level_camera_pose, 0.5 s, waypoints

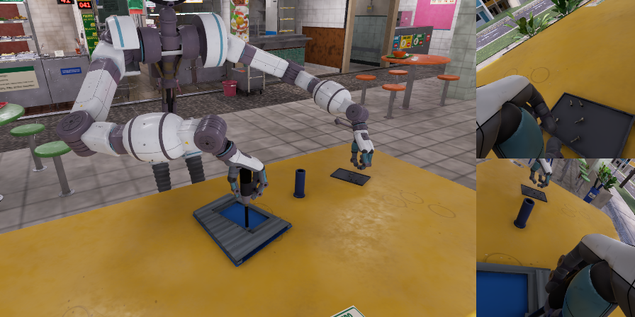R 14 539 909, -3 100 0, 96 3 27, 24, tips 20 31 152, 34 72 153, 9 77 154. L 525 669 1329, -11 99 -5, -27 2 96, 0, tips 24 -43 133, 27 -73 135, 8 -54 93. Base. Camera 1458, -1 42 91, 100 3 0
R503635477497600500596503527024t500500500i500500500m500500500 L631667582489599495473502596000t500500500i500500500m500500500 B500500500

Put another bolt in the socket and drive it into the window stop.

R504635477497600500596503527009t504530491i497485494m499484493 L631667582490599495473502596001i500501500
